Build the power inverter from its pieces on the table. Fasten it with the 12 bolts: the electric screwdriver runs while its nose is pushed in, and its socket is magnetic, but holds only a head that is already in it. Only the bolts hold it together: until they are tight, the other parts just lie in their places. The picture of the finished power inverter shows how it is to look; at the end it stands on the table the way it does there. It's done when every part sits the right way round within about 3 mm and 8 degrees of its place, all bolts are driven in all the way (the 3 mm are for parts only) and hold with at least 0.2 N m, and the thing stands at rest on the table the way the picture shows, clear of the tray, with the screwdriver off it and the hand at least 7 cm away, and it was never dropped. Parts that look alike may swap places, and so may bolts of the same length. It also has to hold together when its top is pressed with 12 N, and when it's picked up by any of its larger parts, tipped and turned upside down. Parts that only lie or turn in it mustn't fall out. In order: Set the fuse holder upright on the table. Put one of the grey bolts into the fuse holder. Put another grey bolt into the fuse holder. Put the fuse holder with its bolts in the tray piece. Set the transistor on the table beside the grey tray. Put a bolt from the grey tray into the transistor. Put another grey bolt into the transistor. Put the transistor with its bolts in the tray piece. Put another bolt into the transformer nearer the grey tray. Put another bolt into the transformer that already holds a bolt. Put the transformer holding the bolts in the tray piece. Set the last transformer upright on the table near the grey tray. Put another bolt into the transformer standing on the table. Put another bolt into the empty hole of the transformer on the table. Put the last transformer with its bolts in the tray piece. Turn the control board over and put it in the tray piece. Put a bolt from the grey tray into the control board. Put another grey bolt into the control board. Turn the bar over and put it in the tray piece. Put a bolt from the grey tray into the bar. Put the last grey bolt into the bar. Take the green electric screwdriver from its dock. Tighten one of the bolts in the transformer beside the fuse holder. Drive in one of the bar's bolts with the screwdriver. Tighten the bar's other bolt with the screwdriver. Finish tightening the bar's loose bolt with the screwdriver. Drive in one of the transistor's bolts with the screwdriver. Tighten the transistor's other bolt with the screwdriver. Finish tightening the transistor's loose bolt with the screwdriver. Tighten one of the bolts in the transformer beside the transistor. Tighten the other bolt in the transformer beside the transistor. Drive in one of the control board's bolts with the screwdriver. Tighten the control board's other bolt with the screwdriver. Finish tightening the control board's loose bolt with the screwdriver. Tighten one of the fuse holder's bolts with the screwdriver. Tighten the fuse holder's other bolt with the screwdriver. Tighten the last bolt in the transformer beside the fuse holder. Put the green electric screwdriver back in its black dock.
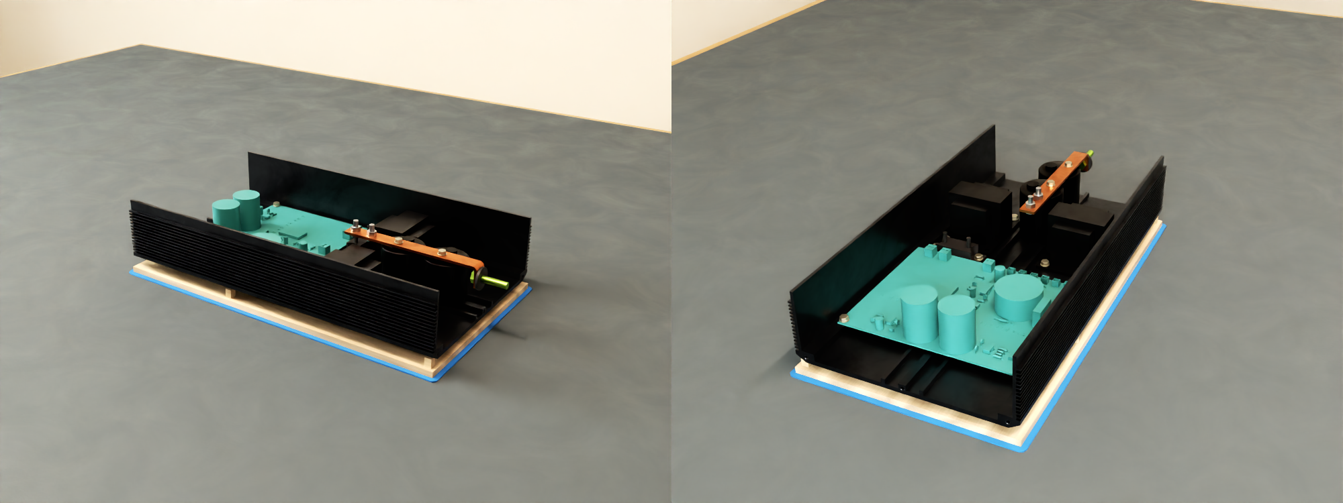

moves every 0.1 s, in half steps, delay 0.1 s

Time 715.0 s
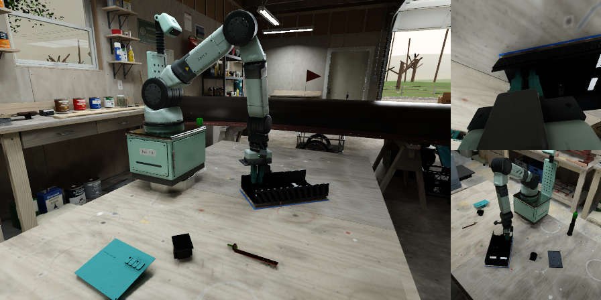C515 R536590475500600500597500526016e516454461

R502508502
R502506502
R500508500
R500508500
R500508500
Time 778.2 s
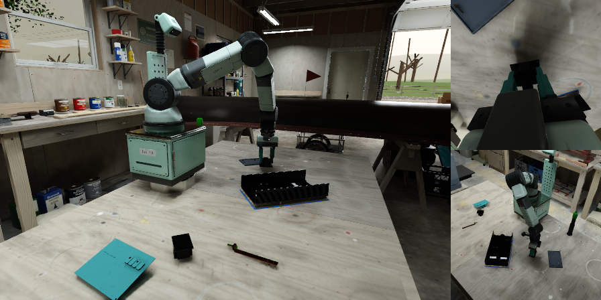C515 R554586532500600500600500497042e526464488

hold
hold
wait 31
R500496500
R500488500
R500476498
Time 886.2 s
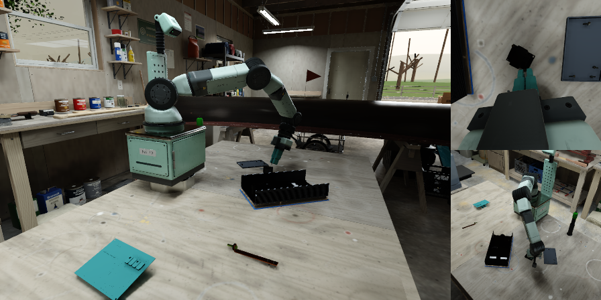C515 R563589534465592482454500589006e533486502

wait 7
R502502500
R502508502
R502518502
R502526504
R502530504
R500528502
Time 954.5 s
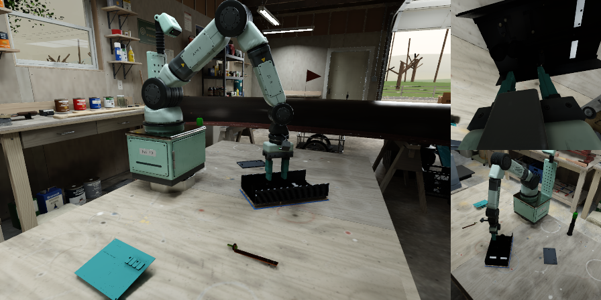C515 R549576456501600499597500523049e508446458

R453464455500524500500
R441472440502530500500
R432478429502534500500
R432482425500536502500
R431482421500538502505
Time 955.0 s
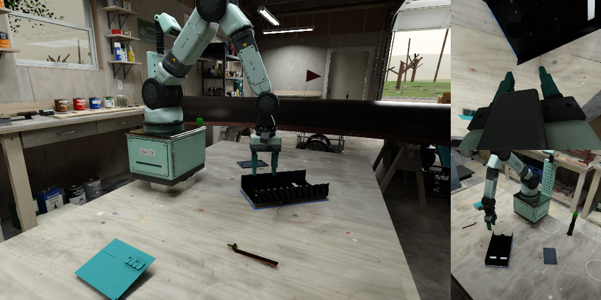C515 R533568439500600500600500494054e495438451

R433484423500540500500
R435486423500540500503
R435486421500540500500
R433484419500542500503
R429482423500542502500e458490482
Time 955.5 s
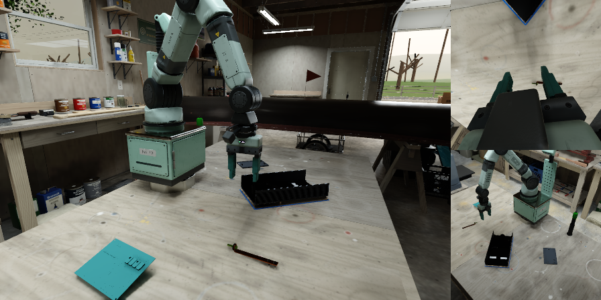C515 R515564418501600500590499457065e481435442

R424480428500542502500
R421482436500540500500
R413484439500540500505
R412484445500538500500
R412486449500536500500
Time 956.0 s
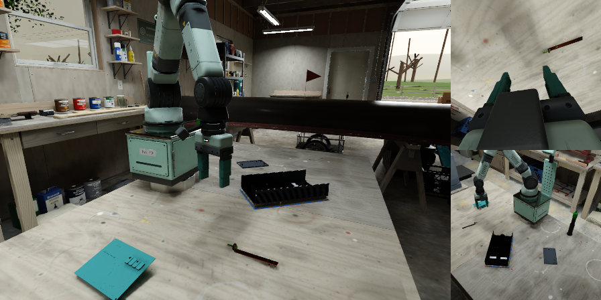C515 R492559400501600500567500426070e468432438

R412488453500534502500
R412488453500532502504
R414484451498532500500
R416482447498534500503
R419484440500536500500
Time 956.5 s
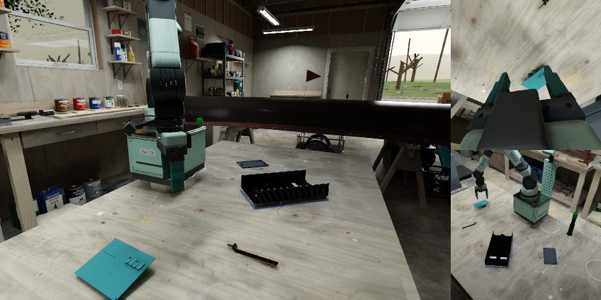C515 R469555387501600500540499408077e457431435

R414484435500538502500
R421484436500536502500
R425484436500536500500
R438486446500532500500
R447486457500526500500
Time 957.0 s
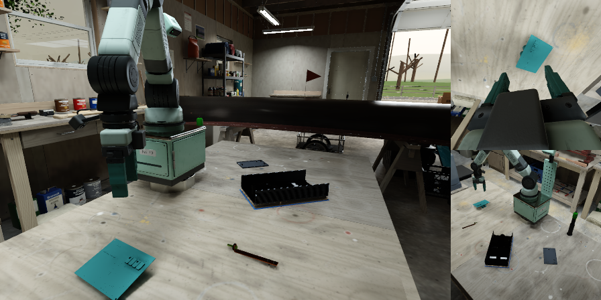C515 R448550370500600500507500400077e449435428

R465490472500516500500
R478496482500510500500
R491500491
hold
hold
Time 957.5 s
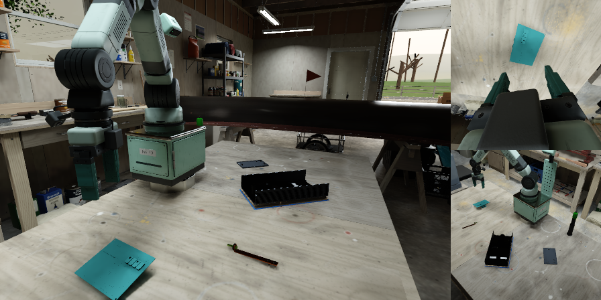C515 R442549365501600500498500400077e447437426

hold
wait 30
R500504500502498500500
R502508498504494498503
R504516496510486495500
R508524497513478491496
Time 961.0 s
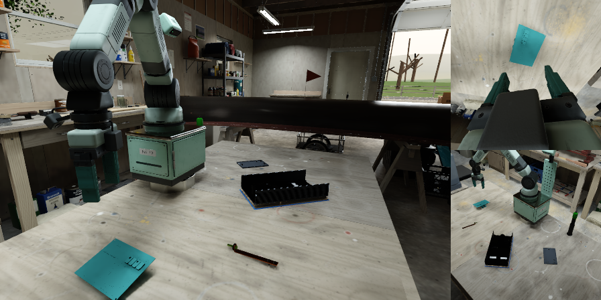C515 R443551365502600504504504400079e446439424

R510532495517470486500e482538462
R511538491518466484489
R511540491520462480500
R513540491520460478497
R511542491520462476500
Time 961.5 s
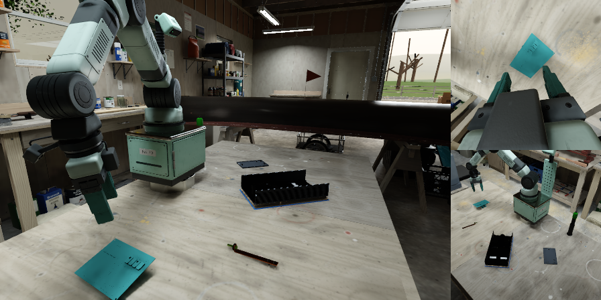C515 R446561363514596524538517409066e439453412

R511544491519462474497
R511544489517464472500
R513544487515464470497
R513544487515466468500
R515540488514468466500
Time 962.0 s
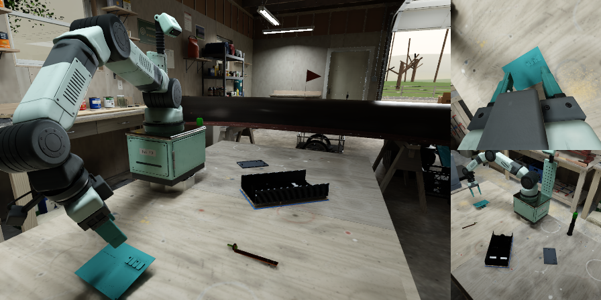C515 R449572359526585546571515431060e432478401

R511538493511472469500
R510538497509476473500
R508532501508482479500
R508524503504488485503
R506516503501492492500
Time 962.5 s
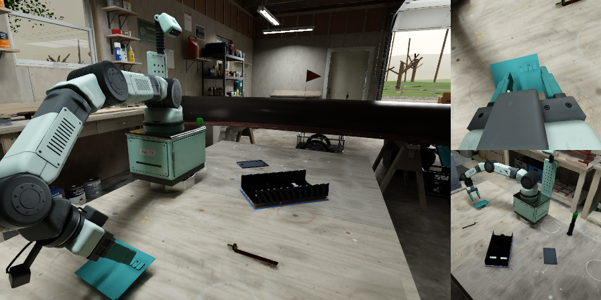C515 R452581358534574558585502448063e431501397

R507512505502496496496
hold
hold
hold
hold
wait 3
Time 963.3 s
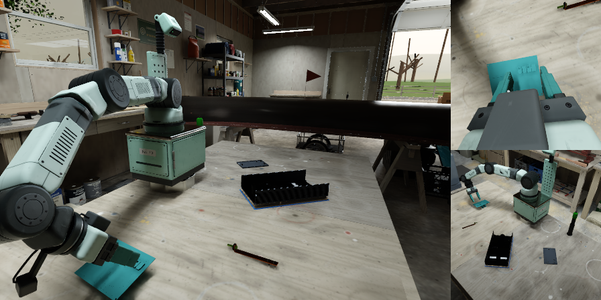C515 R453583359534573559586501449059e431502397

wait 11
R500502502
R503506506
R505512511
R512520517
R514526521498500500500
R514528521
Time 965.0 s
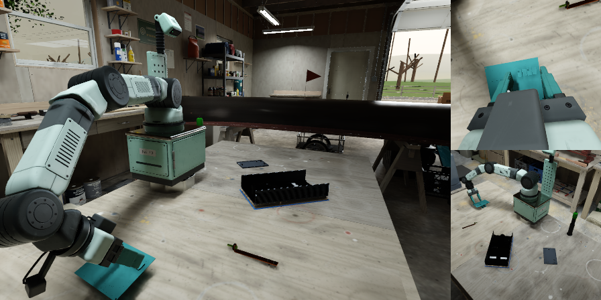C515 R455587363534573559586500449059e431500397

R510524517
R507516513
R503506508
hold
R500500500
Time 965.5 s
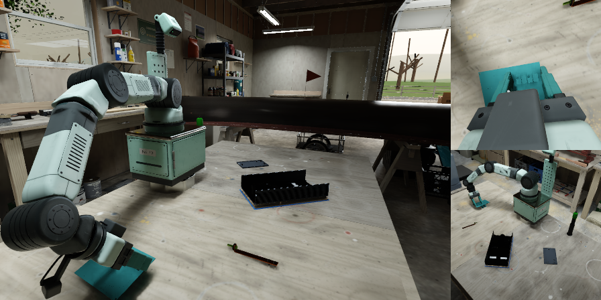C515 R456591366534573559586500449059e431500397

R500500500500500500460
R500500500500500500460
R500500500500500500460
R500500500500500500490
R500500500500500500490
R500500500500500500490
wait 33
R500498500
R500494500
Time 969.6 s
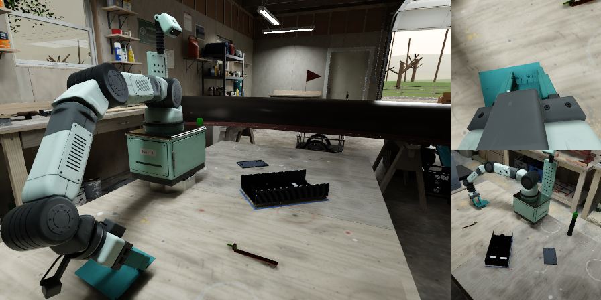C515 R456591366534573559586500449047e431500397

R500488500
R500480500500500504500
R500476498499502508500
R502478496498504514500
R504482498496506521500
